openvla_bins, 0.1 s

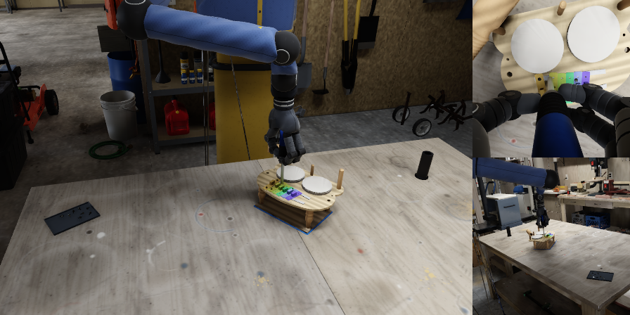R 147 7 1215, 4 88 48, 54 38 -75, 14, tips 0 -21 158, 15 17 160, -15 14 159. Base. Camera 793, 0 -87 -50

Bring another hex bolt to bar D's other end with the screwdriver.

128 128 128 128 128 128 1 128 128 128 128 128 128 128 128 128 128 128 128
